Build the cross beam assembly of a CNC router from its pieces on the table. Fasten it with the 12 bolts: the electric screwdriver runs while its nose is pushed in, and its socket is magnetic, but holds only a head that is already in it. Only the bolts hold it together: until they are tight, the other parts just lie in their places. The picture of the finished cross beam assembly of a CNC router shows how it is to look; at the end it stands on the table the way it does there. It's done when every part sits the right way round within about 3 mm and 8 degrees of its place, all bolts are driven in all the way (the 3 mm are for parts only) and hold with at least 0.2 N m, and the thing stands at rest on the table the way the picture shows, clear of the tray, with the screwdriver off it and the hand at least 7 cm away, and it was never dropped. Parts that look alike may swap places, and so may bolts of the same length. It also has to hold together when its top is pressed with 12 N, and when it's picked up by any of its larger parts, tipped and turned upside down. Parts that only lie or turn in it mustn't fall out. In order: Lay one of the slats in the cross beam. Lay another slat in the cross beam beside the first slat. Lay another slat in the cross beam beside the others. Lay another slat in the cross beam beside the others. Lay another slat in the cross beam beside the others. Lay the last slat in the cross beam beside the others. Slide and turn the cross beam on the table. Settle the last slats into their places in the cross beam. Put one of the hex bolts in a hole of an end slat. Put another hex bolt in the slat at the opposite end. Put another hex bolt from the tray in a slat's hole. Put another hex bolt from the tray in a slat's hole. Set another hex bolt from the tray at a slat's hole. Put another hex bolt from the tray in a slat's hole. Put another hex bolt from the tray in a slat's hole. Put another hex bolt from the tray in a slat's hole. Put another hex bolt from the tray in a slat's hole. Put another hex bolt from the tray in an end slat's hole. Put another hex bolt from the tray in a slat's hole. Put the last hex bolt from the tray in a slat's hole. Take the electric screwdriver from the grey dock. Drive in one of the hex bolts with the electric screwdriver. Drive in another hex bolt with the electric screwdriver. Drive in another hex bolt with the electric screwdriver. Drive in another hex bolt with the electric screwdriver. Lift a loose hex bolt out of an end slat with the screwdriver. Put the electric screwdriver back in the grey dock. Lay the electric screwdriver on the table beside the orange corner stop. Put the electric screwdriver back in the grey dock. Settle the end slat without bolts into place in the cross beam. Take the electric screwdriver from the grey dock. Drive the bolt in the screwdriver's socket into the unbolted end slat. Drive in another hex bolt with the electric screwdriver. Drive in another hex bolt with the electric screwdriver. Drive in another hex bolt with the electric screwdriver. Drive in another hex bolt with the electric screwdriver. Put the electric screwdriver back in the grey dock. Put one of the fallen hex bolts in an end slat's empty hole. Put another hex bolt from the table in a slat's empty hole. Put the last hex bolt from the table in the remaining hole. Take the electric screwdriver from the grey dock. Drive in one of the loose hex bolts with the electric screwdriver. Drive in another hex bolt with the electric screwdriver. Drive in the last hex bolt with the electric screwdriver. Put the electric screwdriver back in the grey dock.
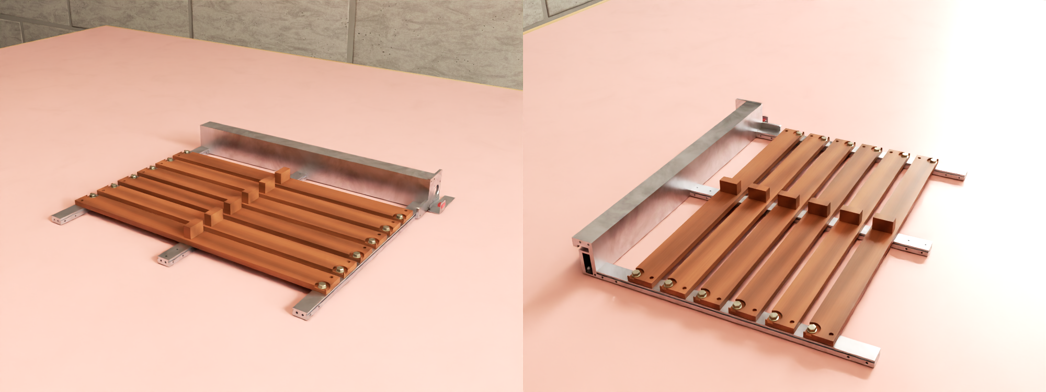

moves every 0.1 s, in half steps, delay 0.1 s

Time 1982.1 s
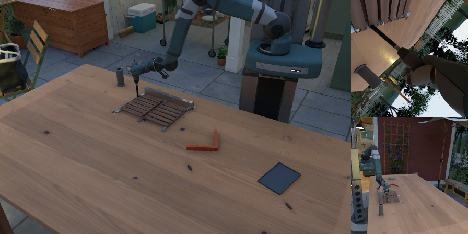C534 R440675635438514577424513437000t535563603i520537568m505535570e527579605

R500504500
hold
hold
hold
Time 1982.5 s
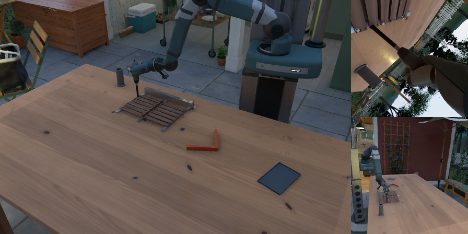C534 R440675635438514577424513437000t535563603i520537568m505535570e527579605

R503506501
hold
R501504502i500509491
hold
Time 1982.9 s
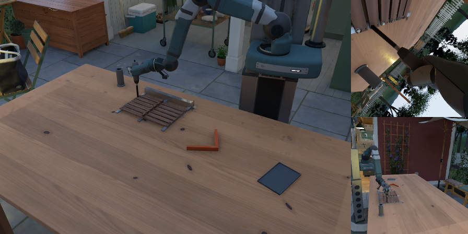C534 R440675635438514577424513437000t535563603i520537568m505535570e527579605

R500504500
R500506500
hold
hold
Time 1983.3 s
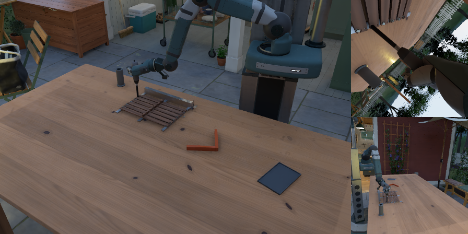C534 R440676635438514577424513437000t535563603i520537568m505535570e527579605

hold
R503506501
hold
hold
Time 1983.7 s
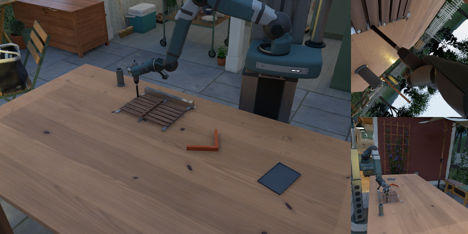C534 R440676635438514577424513437000t535563603i520537568m505535570e527579605

hold
hold
Rm501508486
Ri501509491
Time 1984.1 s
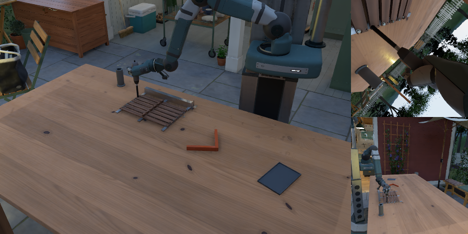C534 R440676635438514577424512437000t535563603i520537568m505535570e527580605

hold
hold
R501506502
hold
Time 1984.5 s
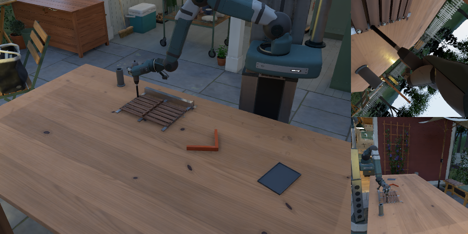C534 R440676635438514577424513437000t535563603i520537568m506535570e527580605

hold
R501506502
hold
R502506504
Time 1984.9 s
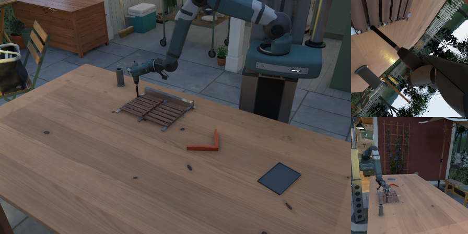C534 R440676635438514577424513436000t535563603i520537568m506536570e527580605

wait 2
R501508502m501508485
hold
R503506501
hold
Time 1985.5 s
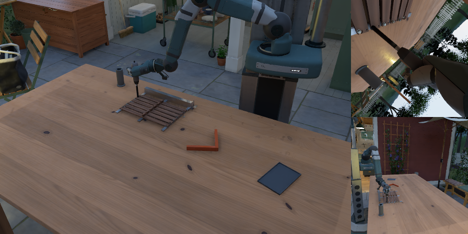C534 R440676635438514577424513437000t535563603i520537568m506535570e527580605

hold
R501508502i500509490
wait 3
Rm501508485
hold
hold
R503506501
R503504501
R498500492507498501500i501509491
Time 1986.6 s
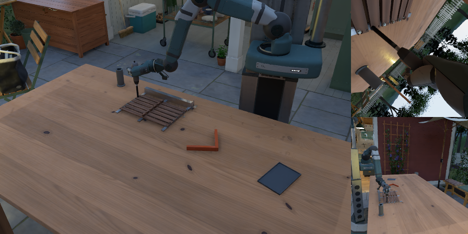C534 R440676635438514577424513437000t535563603i520537568m506535570e527580605

R493498474519492497500
R492498459527488495500
R491500453531486495500
R492504452532484496500m501508486
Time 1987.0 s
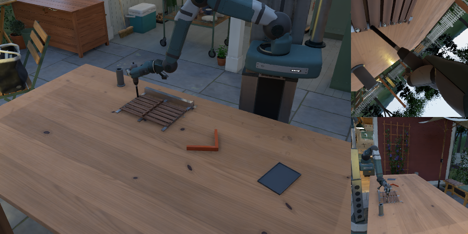C534 R439675630434507575428522435000t535563603i520537568m506535570e527580602

R495504453532486496500
R497506456529486496500
R498508462525488496500
R498506471517492498500
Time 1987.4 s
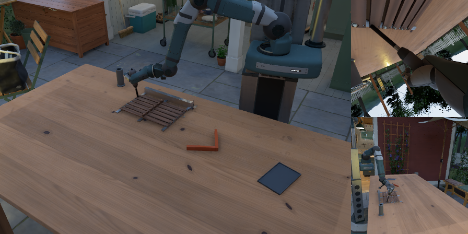C534 R437674620426492567436541435000t535563603i520537568m506535570e525581597

R499500485509496500500
R500492500500500500500
R501484511492504502500
R500482513490504503500m500508486
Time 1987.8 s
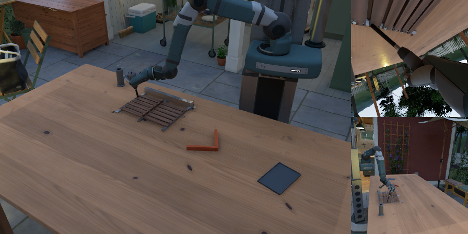C534 R436674616424488564439547436000t535563603i520537568m506535570e525581596

R500488509494502501500
R499496503
Ri500509491
hold
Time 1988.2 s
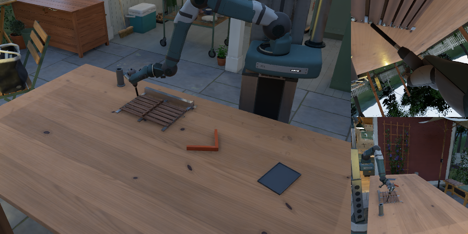C534 R437672618425490566437543435000t535563603i520537568m506535570e526579597

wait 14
Rm500508487
Ri499509491
hold
hold
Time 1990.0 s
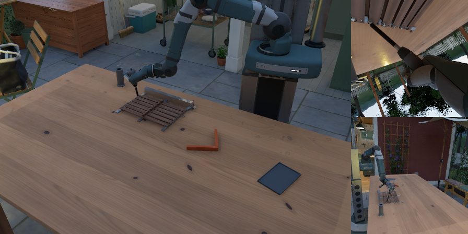C534 R436672618425490566437543435000t535563603i520537568m505535570e526579597

Rm500508486
Ri500509491
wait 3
Rm501508486
Ri501509491
hold
hold
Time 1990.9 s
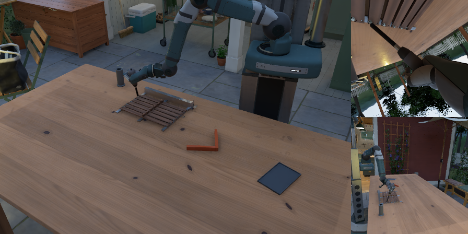C534 R436672618425490566437543435000t535563603i520537568m505536570e526579597

hold
Ri500509490
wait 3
R501494511491504500500
R504490528480508501500
R506488536474512503500m500508485
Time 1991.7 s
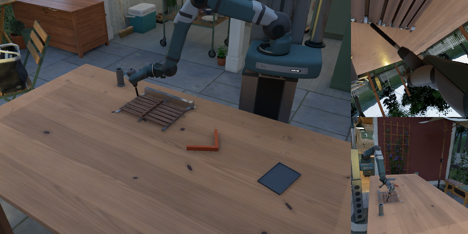C534 R437672619426491567436541435000t535563603i520537568m506535570e526579597

R507490537472512504500
R505492538472512506500
R506496536472512506500
R505498531475510504500
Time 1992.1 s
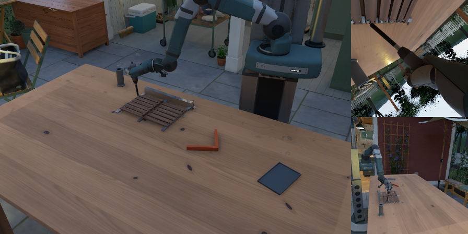C534 R438671628432503574429526434000t535563603i520537568m505535570e527577601

R504500525477508503500
R501502515483506502500
R501500506
hold
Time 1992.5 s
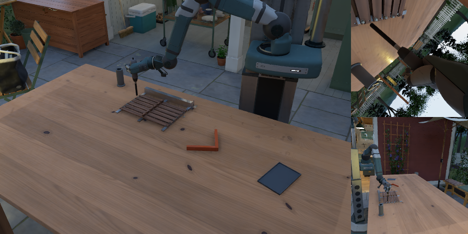C534 R439671633437513576425512436000t535563603i520537568m505535570e528576603

hold
hold
hold
hold
Rm501508485
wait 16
Rm500508486
hold
R497500490498498501500
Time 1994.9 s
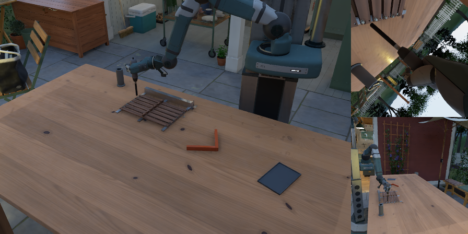C534 R439671633437513577424512436000t535563603i520537568m505535570e528576603

R492502477499496503500
R489506476499496503500
R492508481
R494508489498498501500
